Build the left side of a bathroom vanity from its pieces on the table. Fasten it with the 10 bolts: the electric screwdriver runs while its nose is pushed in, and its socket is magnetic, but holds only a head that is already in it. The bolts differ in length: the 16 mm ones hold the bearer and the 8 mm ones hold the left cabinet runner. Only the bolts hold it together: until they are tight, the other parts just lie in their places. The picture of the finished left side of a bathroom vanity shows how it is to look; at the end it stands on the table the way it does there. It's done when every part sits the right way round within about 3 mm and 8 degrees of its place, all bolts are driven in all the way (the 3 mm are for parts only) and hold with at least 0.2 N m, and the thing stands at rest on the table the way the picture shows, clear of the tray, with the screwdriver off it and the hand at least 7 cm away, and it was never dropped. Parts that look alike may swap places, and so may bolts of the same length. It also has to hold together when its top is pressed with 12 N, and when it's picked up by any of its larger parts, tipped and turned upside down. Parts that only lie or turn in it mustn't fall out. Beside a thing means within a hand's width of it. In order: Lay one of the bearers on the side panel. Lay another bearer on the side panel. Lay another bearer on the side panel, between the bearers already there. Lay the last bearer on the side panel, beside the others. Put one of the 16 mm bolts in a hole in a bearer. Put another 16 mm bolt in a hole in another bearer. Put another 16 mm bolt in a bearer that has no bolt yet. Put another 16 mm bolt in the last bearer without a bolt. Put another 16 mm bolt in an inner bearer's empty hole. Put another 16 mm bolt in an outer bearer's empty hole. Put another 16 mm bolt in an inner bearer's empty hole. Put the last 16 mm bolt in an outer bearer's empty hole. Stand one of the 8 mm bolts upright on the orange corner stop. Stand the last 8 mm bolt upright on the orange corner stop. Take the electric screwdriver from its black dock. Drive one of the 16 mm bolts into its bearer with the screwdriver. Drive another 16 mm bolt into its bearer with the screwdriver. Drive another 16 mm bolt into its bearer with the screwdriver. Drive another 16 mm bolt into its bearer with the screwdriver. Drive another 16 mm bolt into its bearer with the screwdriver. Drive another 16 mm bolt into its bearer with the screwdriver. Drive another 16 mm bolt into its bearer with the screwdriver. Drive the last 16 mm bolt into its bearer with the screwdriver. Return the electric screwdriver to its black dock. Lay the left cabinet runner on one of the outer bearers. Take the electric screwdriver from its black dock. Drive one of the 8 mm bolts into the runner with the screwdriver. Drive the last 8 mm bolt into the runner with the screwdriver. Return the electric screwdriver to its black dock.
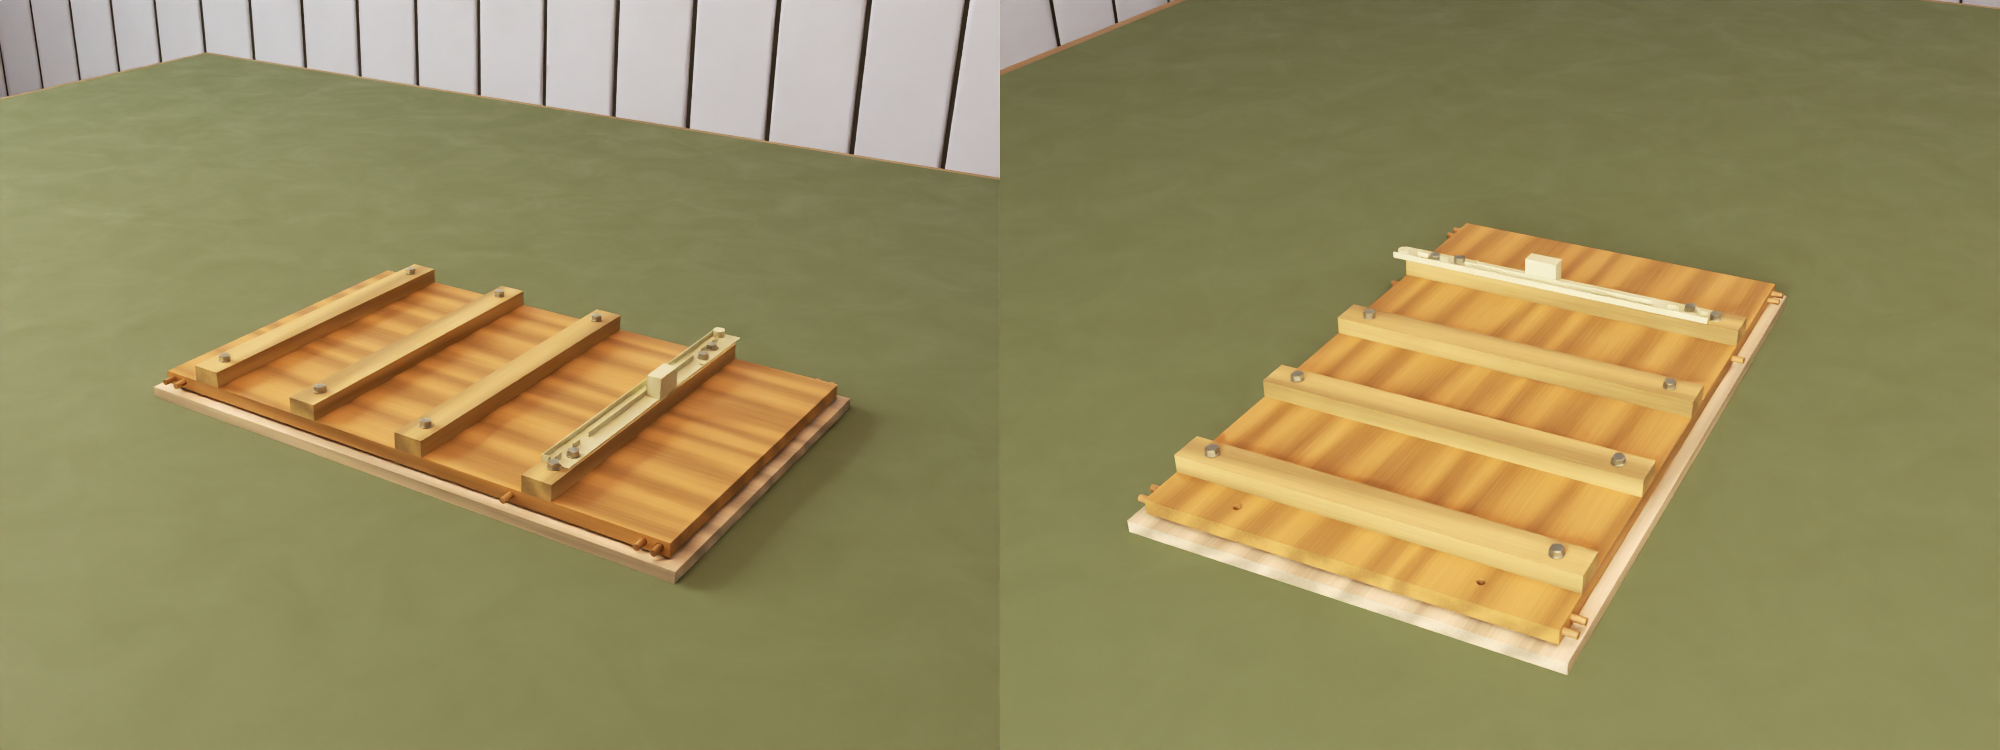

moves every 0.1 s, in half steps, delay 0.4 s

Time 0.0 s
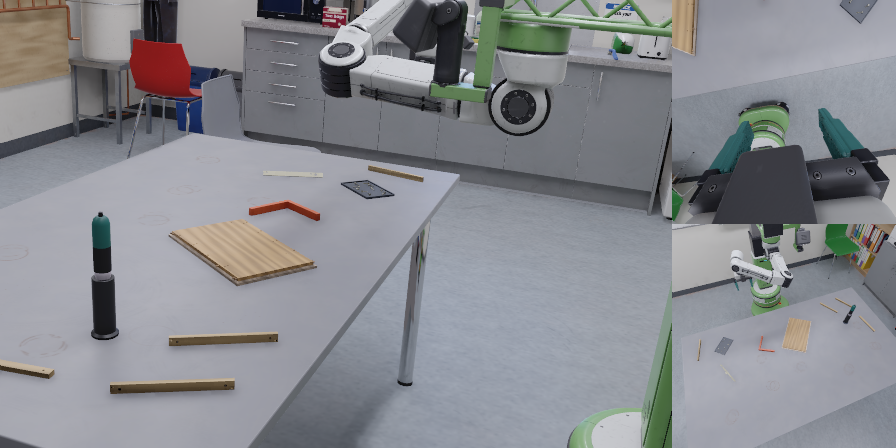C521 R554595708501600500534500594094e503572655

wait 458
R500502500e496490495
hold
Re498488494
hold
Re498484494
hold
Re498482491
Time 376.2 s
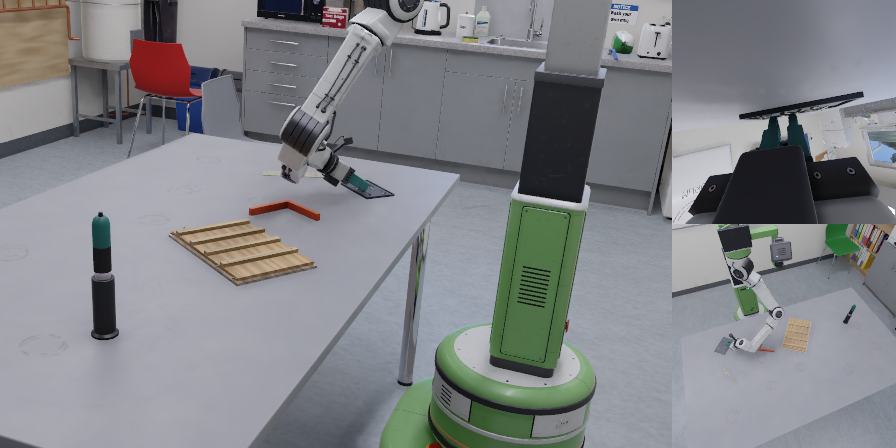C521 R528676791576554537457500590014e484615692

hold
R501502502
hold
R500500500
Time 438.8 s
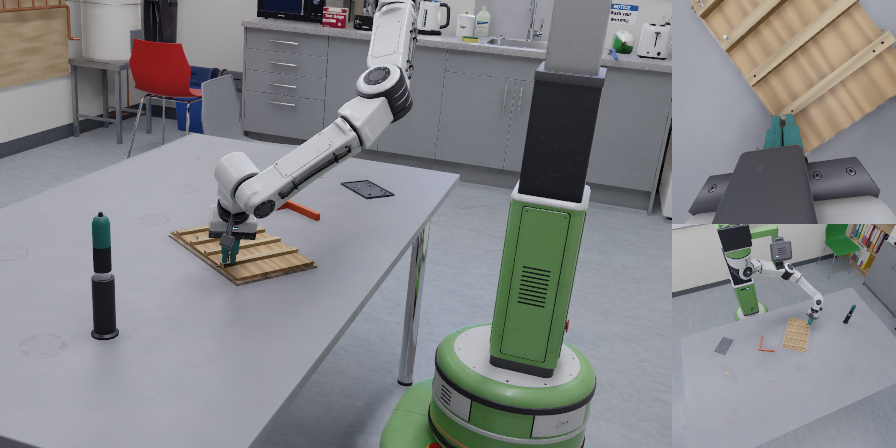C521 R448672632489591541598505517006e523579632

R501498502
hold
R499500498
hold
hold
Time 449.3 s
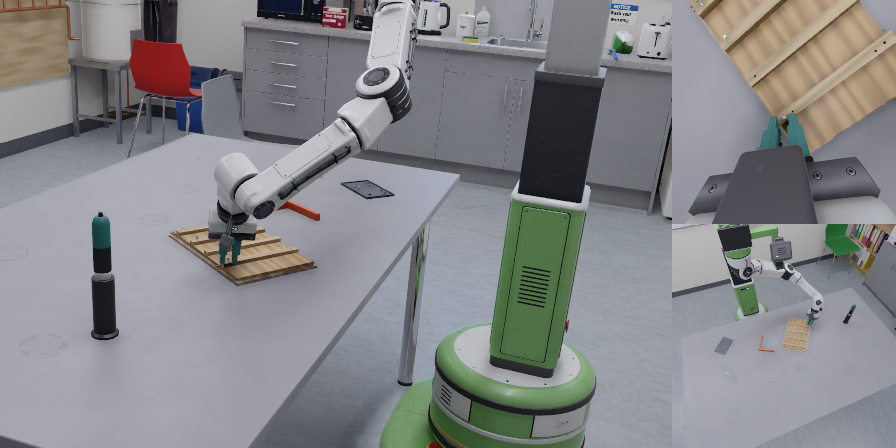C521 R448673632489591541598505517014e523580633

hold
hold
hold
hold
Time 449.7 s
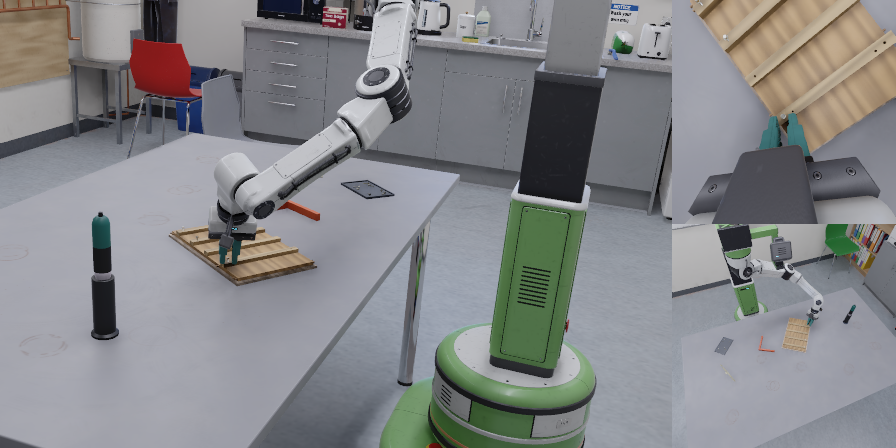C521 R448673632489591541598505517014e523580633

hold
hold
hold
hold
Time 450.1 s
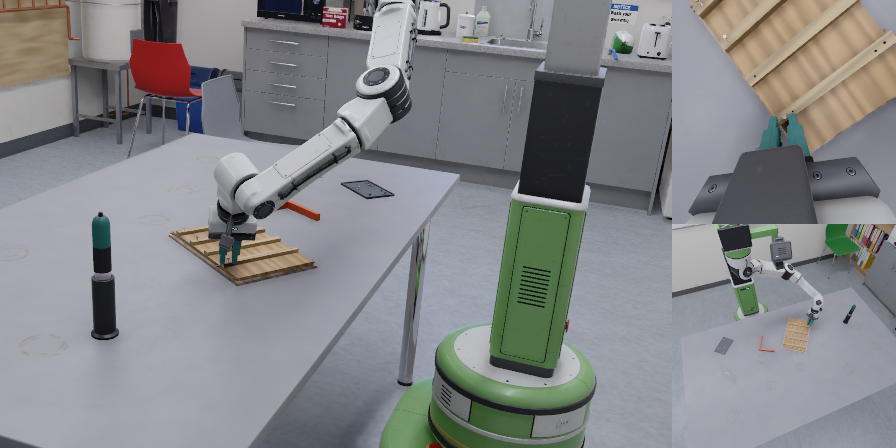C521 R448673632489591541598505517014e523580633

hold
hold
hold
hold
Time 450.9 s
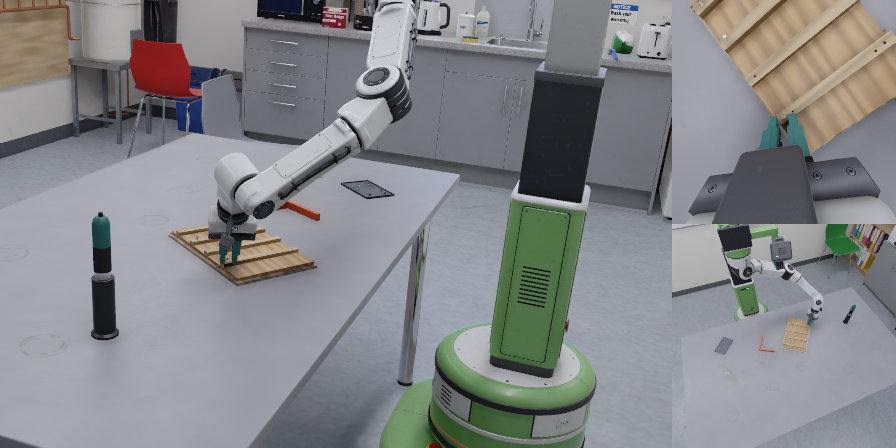C521 R448673632489591541598505517014e523580633

hold
hold
hold
hold
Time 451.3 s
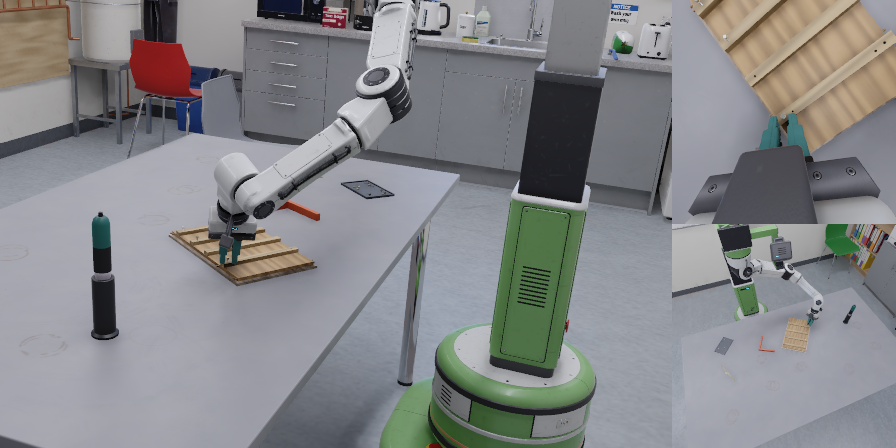C521 R448673632489591541598505517014e523580633

hold
hold
hold
hold
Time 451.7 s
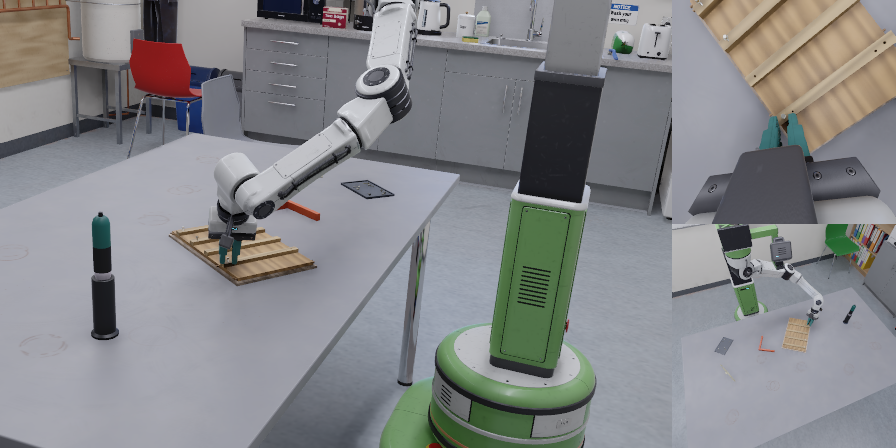C521 R448673632489591541598505517014e523580633

hold
hold
hold
hold
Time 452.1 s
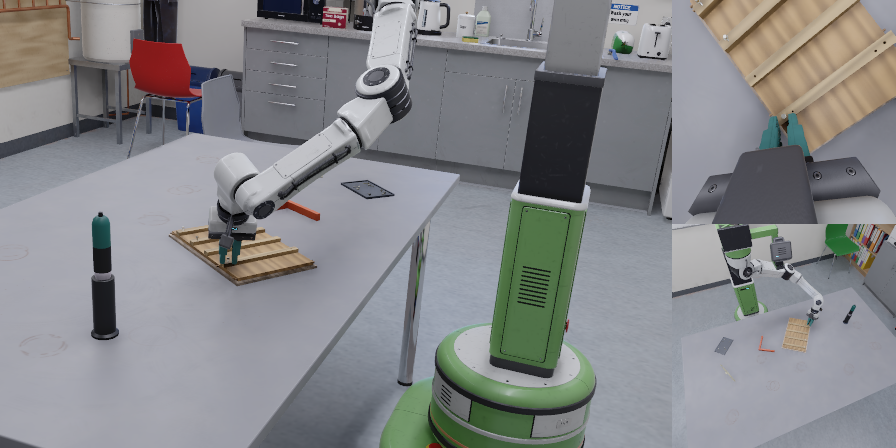C521 R448673632489591541598505517014e523580633

hold
hold
hold
hold
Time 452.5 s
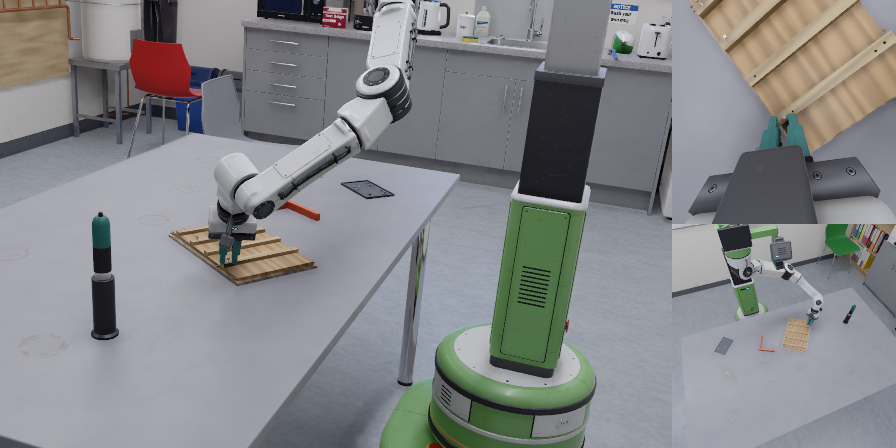C521 R448673632489591541598505517014e523580633

hold
hold
hold
hold
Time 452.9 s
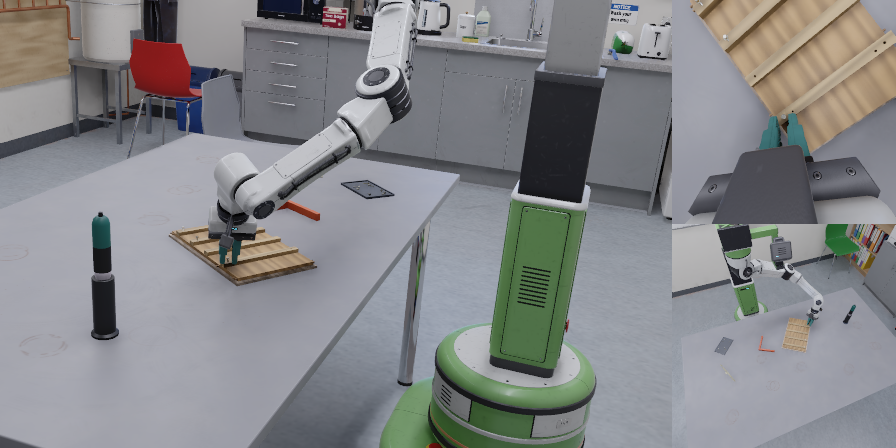C521 R448673632489591541598505517014e523580633

hold
hold
hold
hold
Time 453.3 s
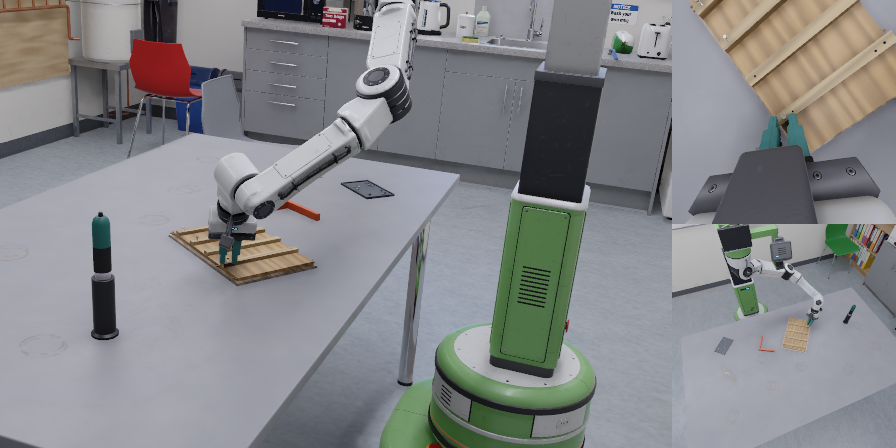C521 R448673632489591541598505517014e523580633

hold
hold
hold
hold
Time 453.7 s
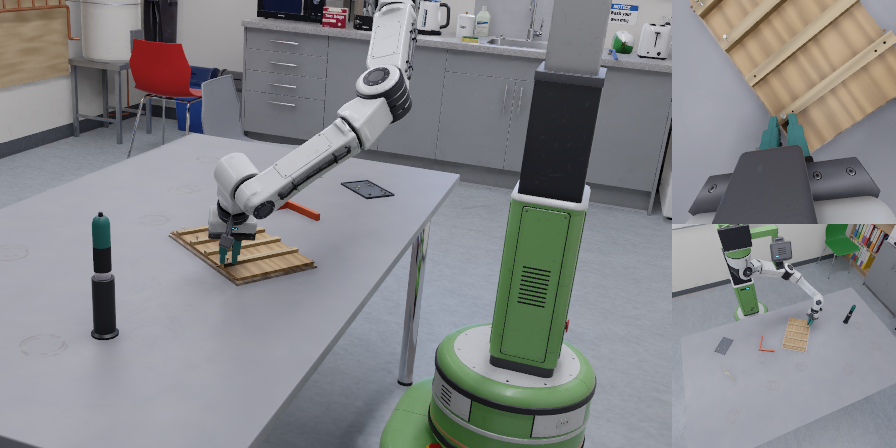C521 R448673632489591541598505517014e523580633

hold
hold
hold
hold
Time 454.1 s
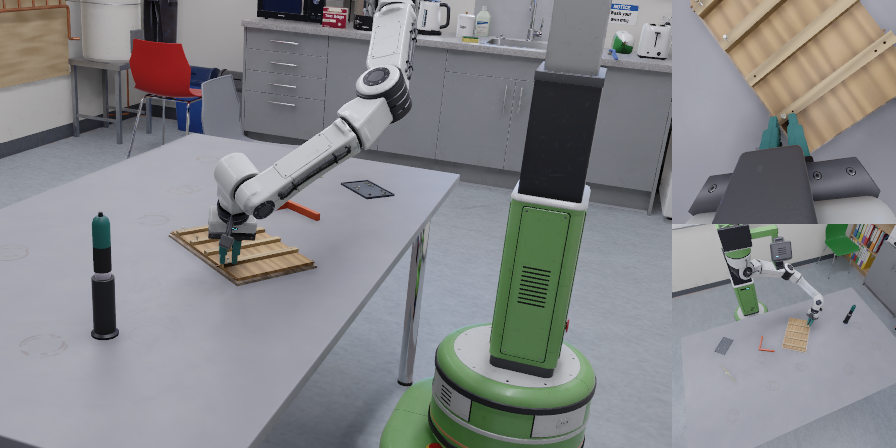C521 R448673632489591541598505517014e523580633

hold
hold
hold
hold
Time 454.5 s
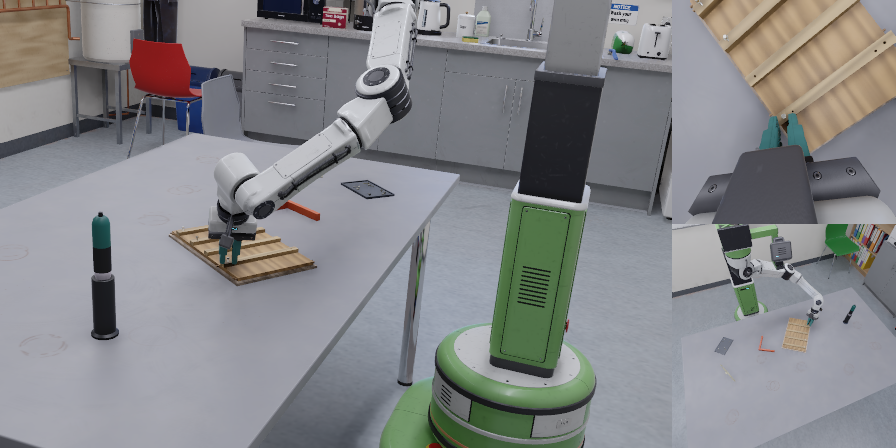C521 R448673632489591541598505517014e523580633

hold
hold
R500496500
R500490500
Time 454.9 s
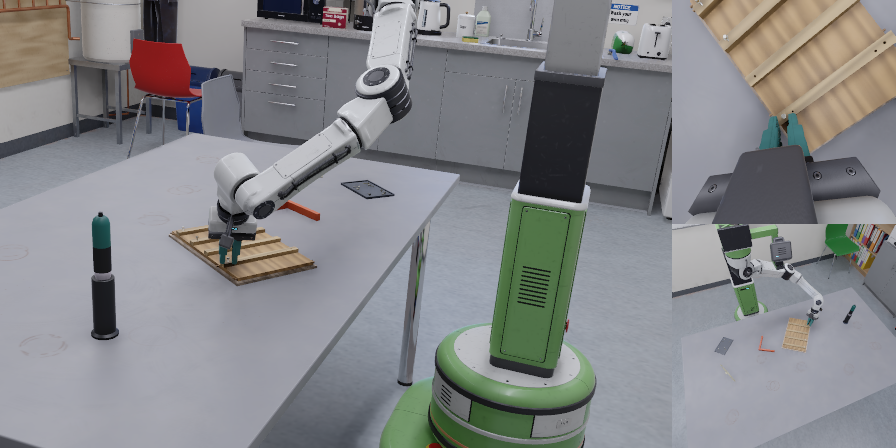C521 R448673632489591541598505517014e523580633

R500480500
R501468502
R505456509499500498500
R513444524496498495500
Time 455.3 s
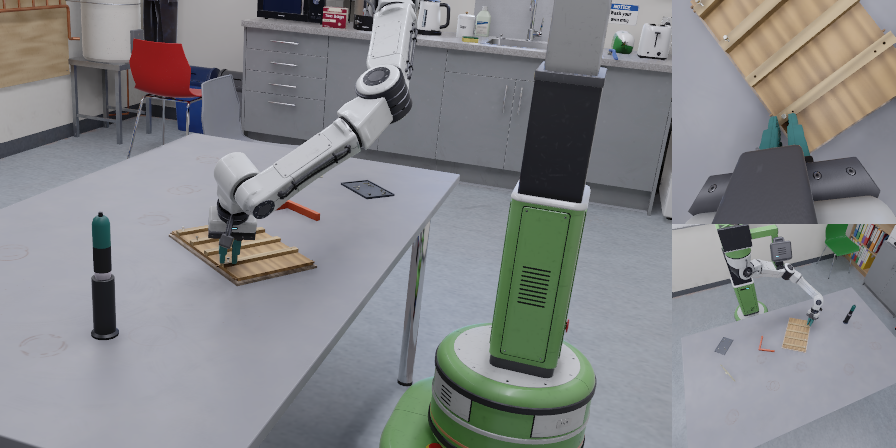C521 R448672633489591541598505517014e523579632

R524448546493496492500e533450477
R533464569490494488500
R542480585487494485500
R549488596487492485500e511460488
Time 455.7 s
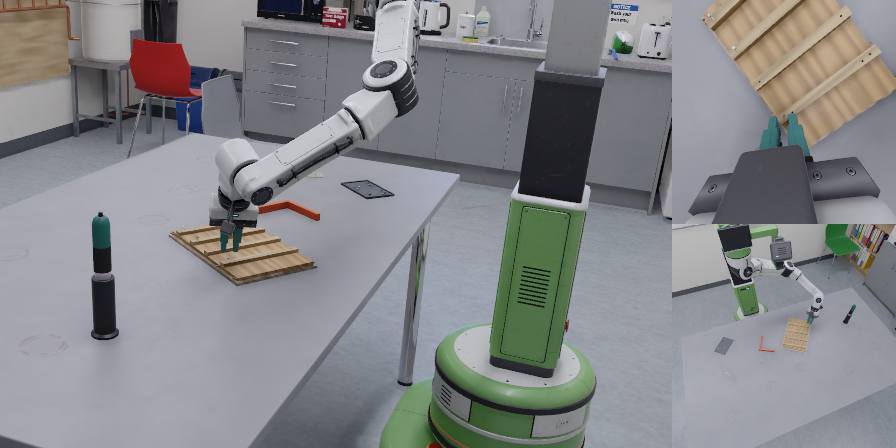C521 R449663635490591539598504518014e528574629

R550490597487492485500
R544492594486492483500
R542492594484492485500
R544490594484490485500
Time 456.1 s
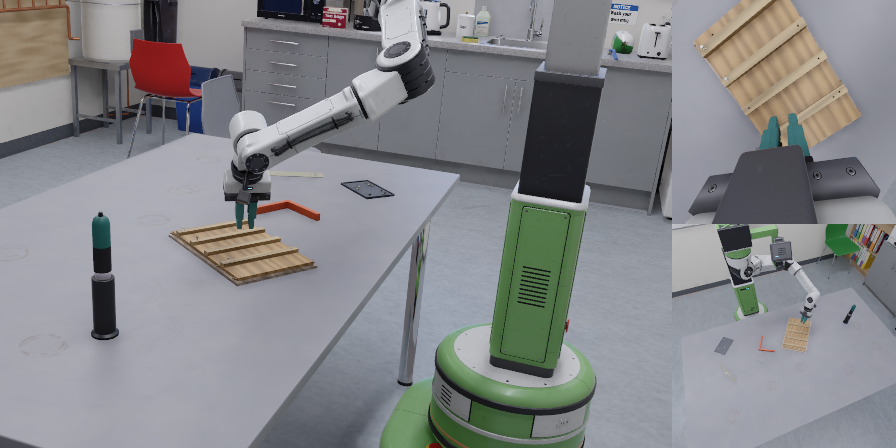C521 R458658652497595530597496523014e533564626

R549488593485490486500e452488499
R552492593485492486500
R550494591484492485500
R549494587484490485500
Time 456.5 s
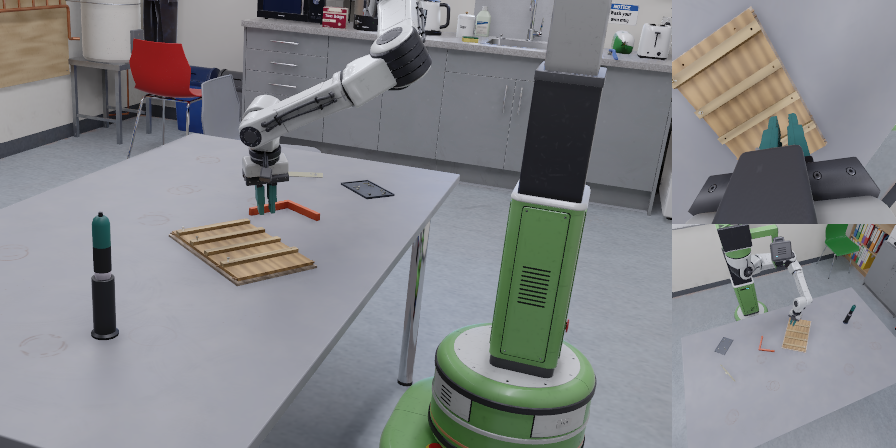C521 R468656672506598519595489530014e527559624

R546494587483490486500
R546498590481490487500
R546500593484490488500
R546496590484492488500
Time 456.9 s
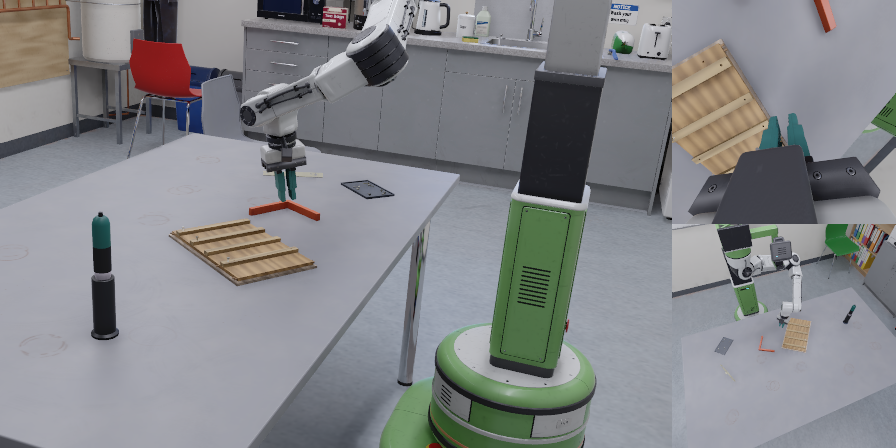C521 R479654692515599508591483537014e514561626

R545496588481492487500
R545498591481492487500
R544500594482490489500
R546502595482490489500
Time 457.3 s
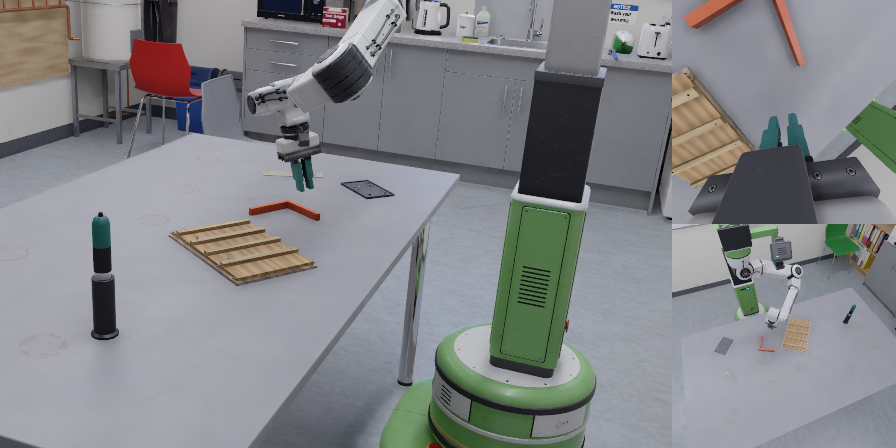C521 R490654713525597495586480547014e498574636

R544504597481492490500e429562620
R543506595481492490500e416536629
R542508594481492490500e423524631
R543508592481492490500e443524632
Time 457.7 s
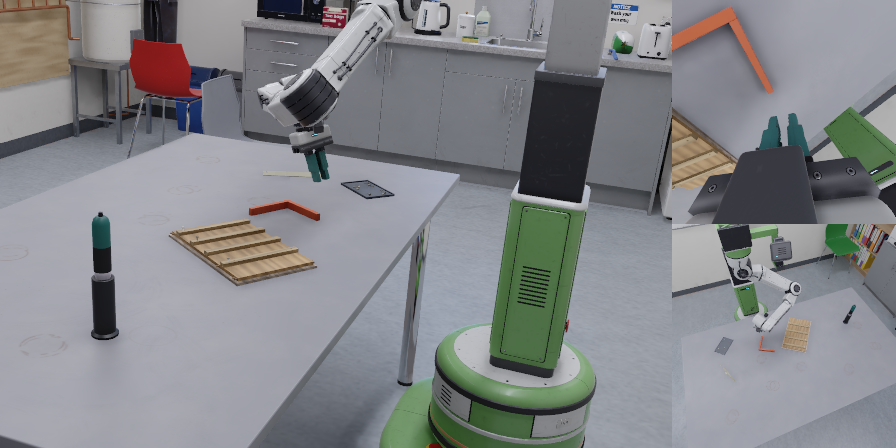C521 R498654730533593486582480554014e483591656

R545506591481492490500e455516632
R545506591482492492500e473518630
R546508593482492492500e481512631
R547508594482492492500
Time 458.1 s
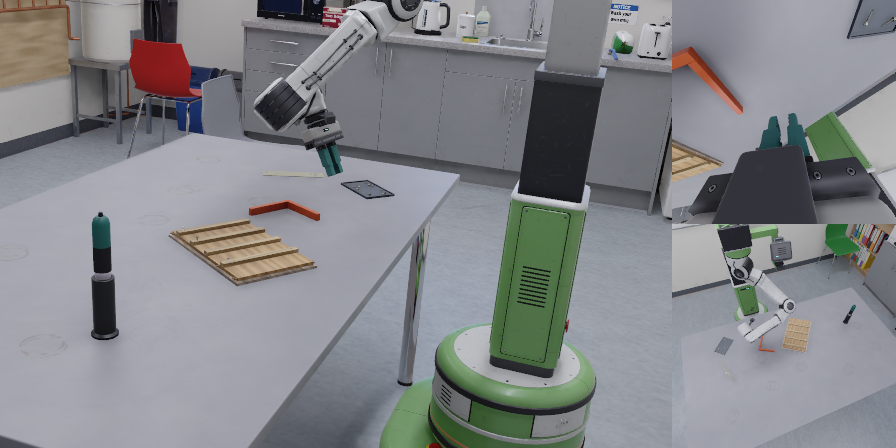C521 R508655751540588474577483562014e468598685

R546506595482494492500e518518622
R543508595482494492500
R540510595482492492500
R540510595482492492500e537502616
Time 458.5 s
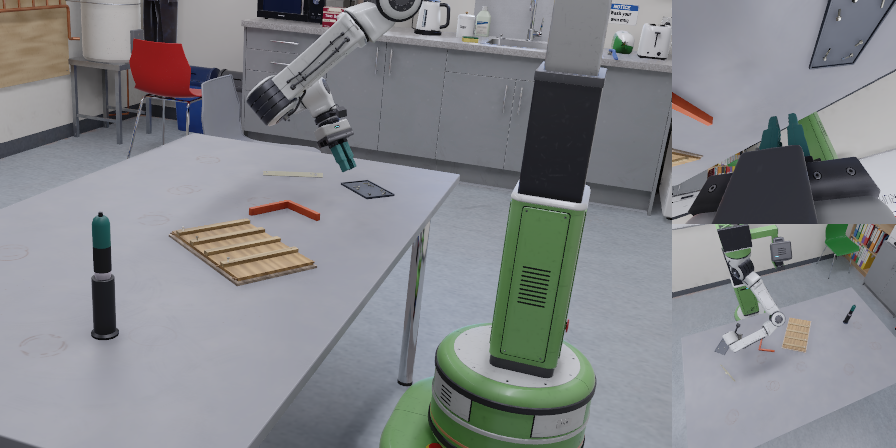C521 R519657773548579463572488569014e464602713

R539518591483494493500
R536530580485494495500
R528540560489496496500
R516548539493498498500
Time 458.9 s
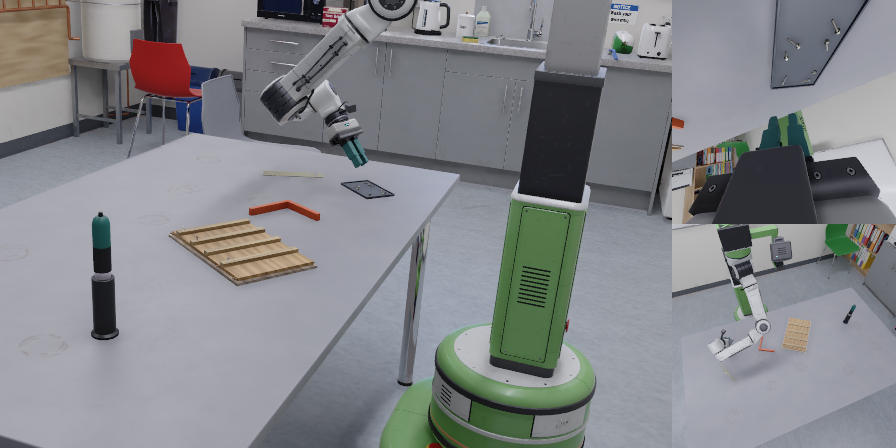C521 R527659790554571455568494573014e471604739

R507550523499498498500
R501542513
R498528504
R497518500
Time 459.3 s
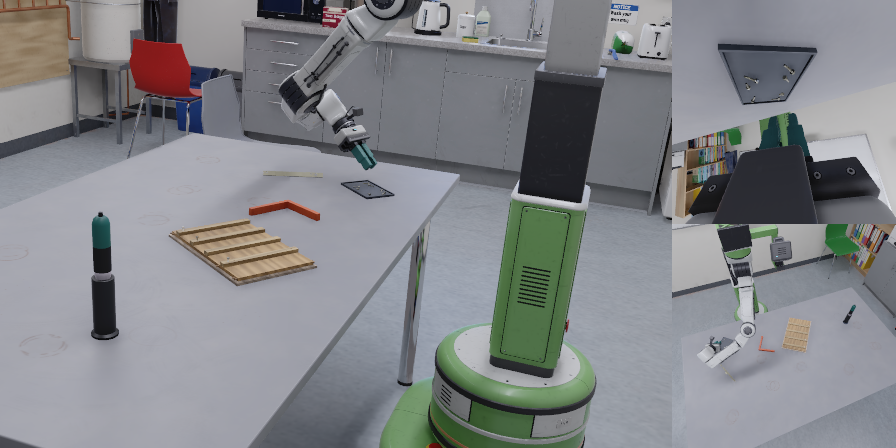C521 R534667804558564449567500575014e482603757

R499510498
hold
hold
hold
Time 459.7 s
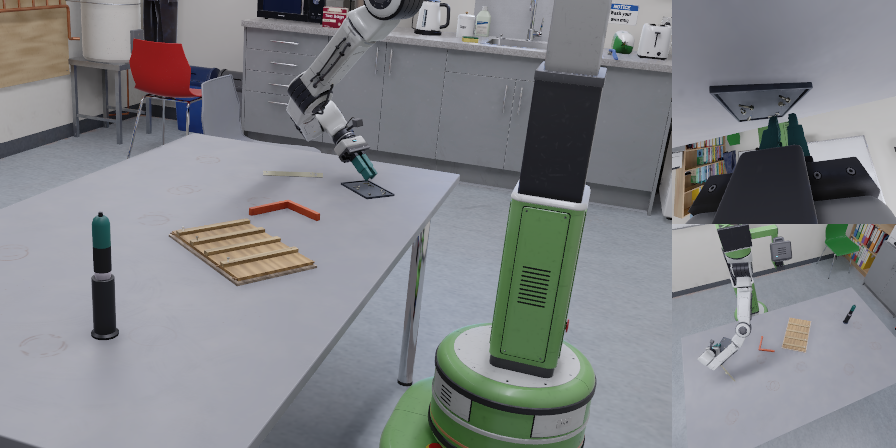C521 R534674805558564450566499575014e485604760

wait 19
R502500499
R502504499
R503508500
R503510500
R500510500
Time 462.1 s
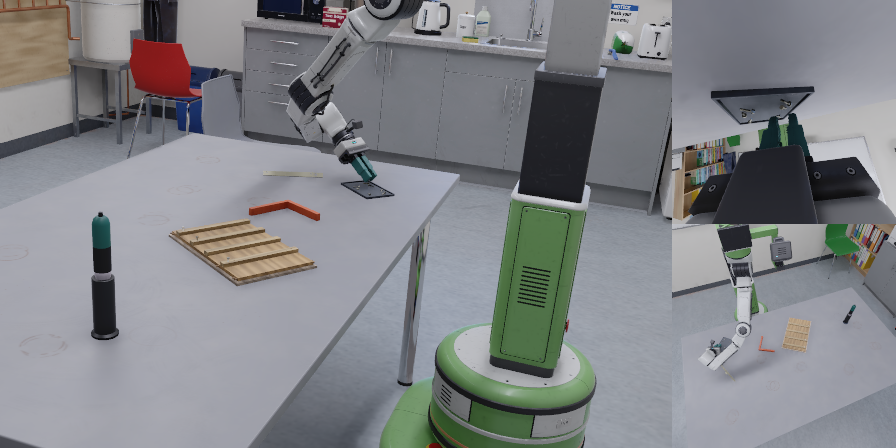C521 R534674805558564450566499575014e485604759

R500508500
R500506500
hold
hold
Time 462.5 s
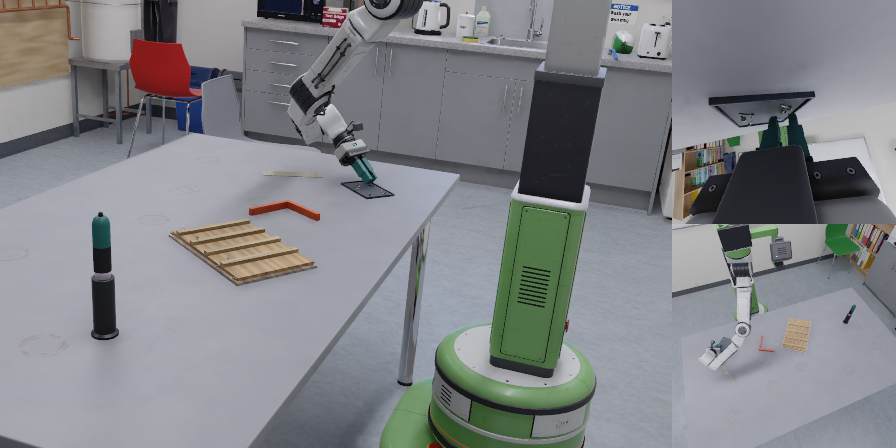C521 R534676805558564450566499575014e486605760

R502500499
R502502499
hold
R500502500
hold
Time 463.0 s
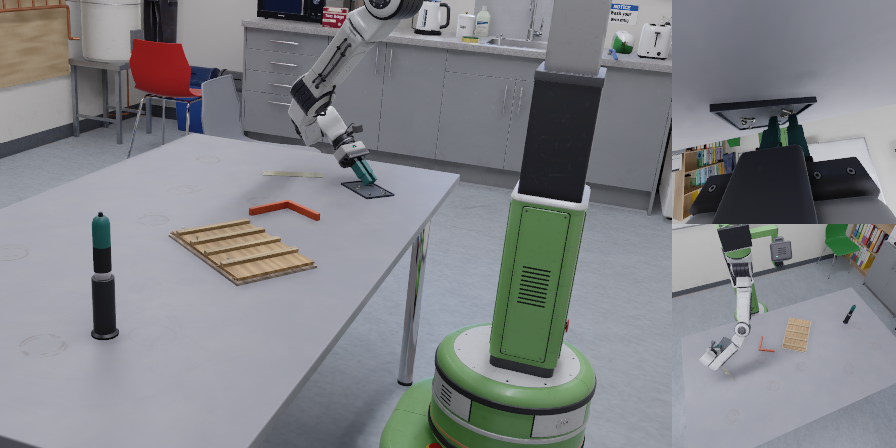C521 R534677805558564450566499575014e487605760

hold
hold
hold
hold
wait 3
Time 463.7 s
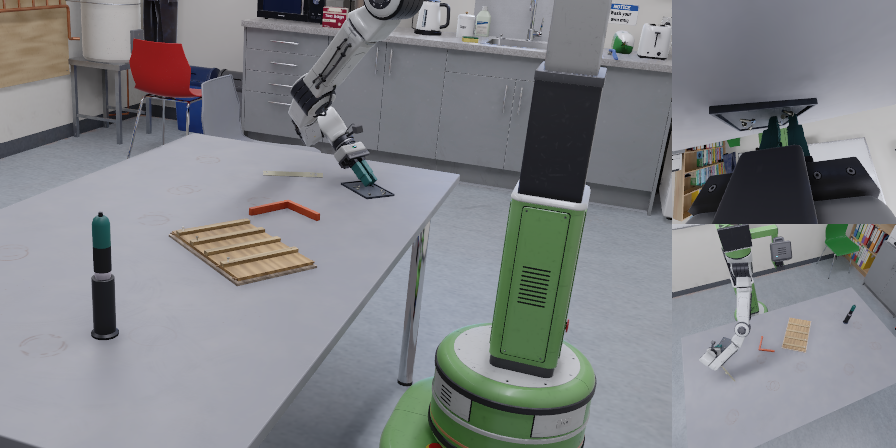C521 R534677805558564450566499575014e487605760

hold
R500500500500500500497
hold
hold
R500500500500500500508
R500500500500500500497
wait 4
R502500499500500500497
hold
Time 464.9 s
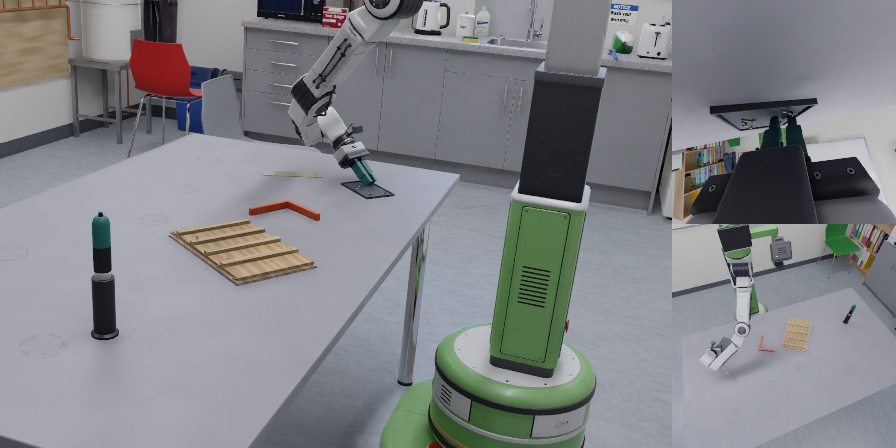C521 R534677805558564450566499575011e487605760

hold
hold
R500500500
hold
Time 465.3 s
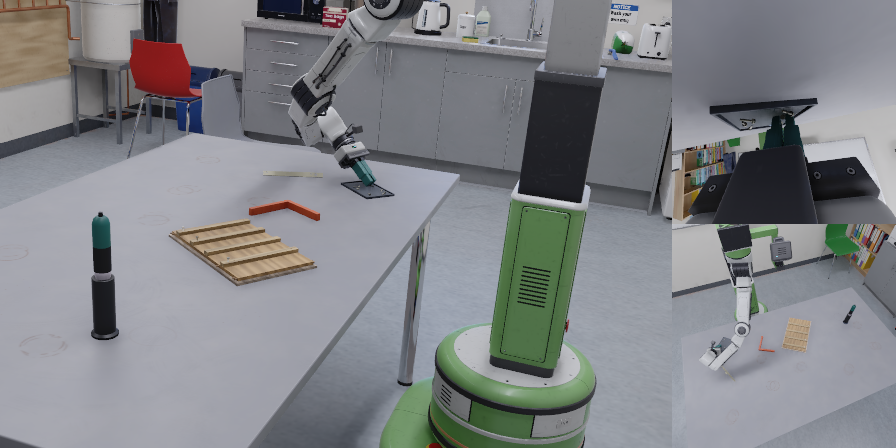C521 R534677805558564450566499575006e487605760

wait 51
R500498500
R500494500
R502486499
R502474499
R500462497
R494448490501500502500
R483440480505502503500
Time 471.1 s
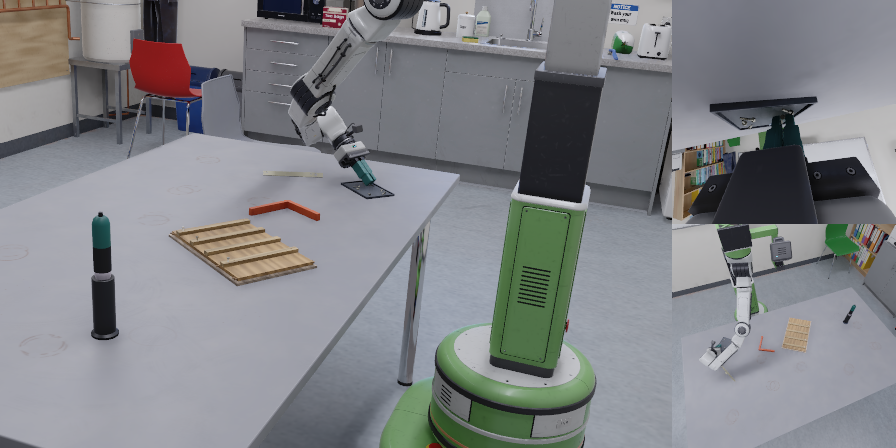C521 R534675805558564450566499575006e487605760

R462448462512504505500
R444462445517504507500e442496418
R434476433519506510500
R429486427520508511500
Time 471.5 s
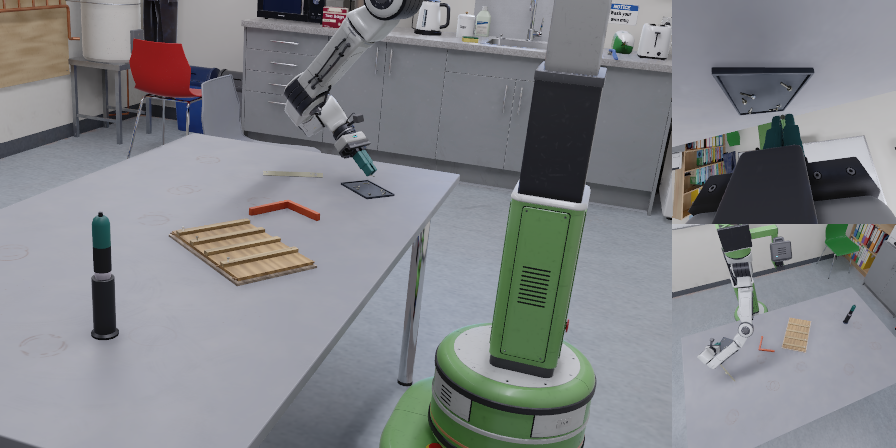C521 R531664802556567452567498574006e481605754

R427492425520510511500
R424492425520510511500e459480401
R426494427519508513500
R426494427519508513500
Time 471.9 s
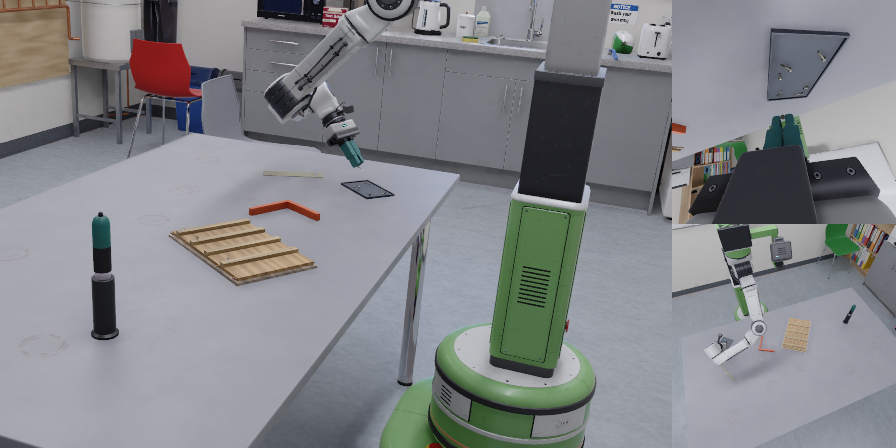C521 R519660789550576459570492572006e469604734

R429494424519510513500
R429494421519510513500e481458392
R432488422519510513500
R433484423519510513500
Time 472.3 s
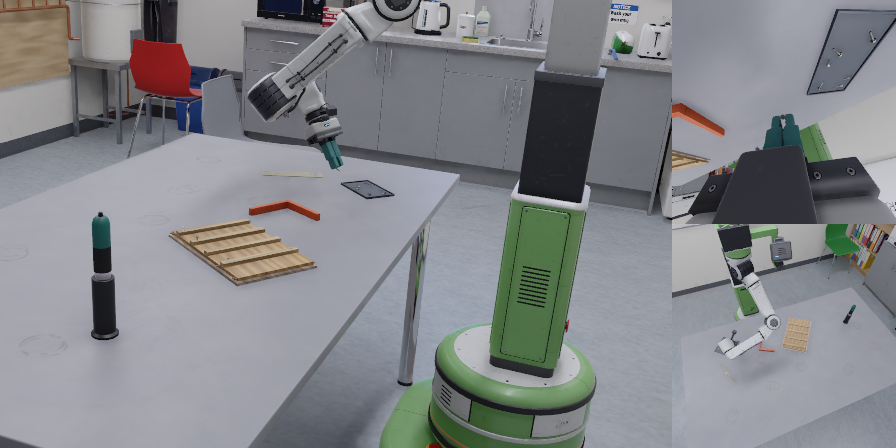C521 R503659774540586469574488566006e462599711

R436488420519510513500
R438496416519510515500
R441500414519510515500e529444387
R442500415519510515500
